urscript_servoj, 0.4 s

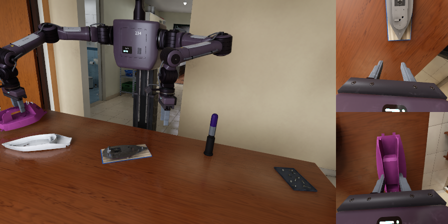R joints 87 55 -118 61 -73 10 -76, 466 -501 113, -18 -7 -98, -11 -99 9, 36. L joints 90 67 -105 114 -76 -6 -103, 405 297 174, 0 0 -100, -86 -51 0, 50. Torso joints 795. Base. Camera 1187 507 493, -92 -23 -32, -27 96 8
servoj([1.5205, 0.9656, -2.0531, 1.0688, -1.2821, 0.1738, -1.3239]) # right
rq_move(172) # right
servoj([1.5637, 1.1702, -1.8287, 1.9828, -1.3257, -0.1076, -1.8045]) # left
rq_move(138) # left
set_torso([0.795])
set_base([0.000, 0.000, 0.0000])

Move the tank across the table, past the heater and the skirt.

servoj([1.4845, 0.9371, -2.0525, 1.0336, -1.2644, 0.1855, -1.3152]) # right
rq_move(195) # right
set_base([0.000, 0.000, 0.0002])
